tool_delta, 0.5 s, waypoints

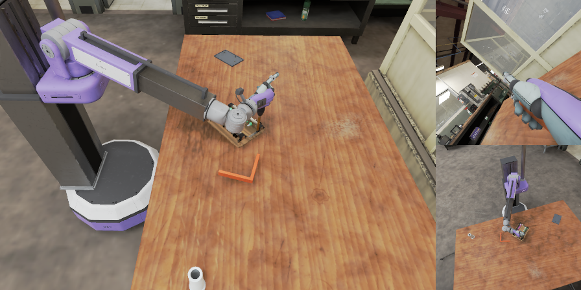R 168 663 911, -1 0 100, 100 -5 1, 0, tips 65 95 80, 22 30 65, 5 29 67, -11 29 68, -28 37 72. Base. Camera 1655, 0 75 66, 100 0 0

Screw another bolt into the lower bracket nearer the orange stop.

R496500501500499500500t500501500i500501495m500502493r500501493l500499497 B500500500
